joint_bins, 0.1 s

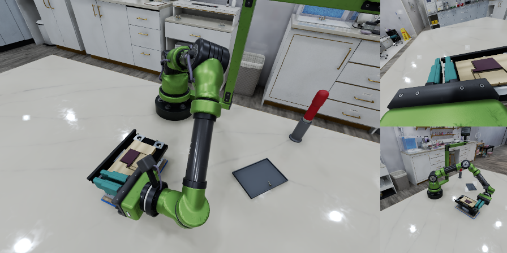R joints -42 62 -21 76 -86 113 -82, 455 39 110, 1 -99 -16, -100 -1 -1, 12. Camera 607 294 500, -70 -25 -67, -38 92 6

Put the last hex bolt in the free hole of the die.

128 128 128 128 128 128 128 32
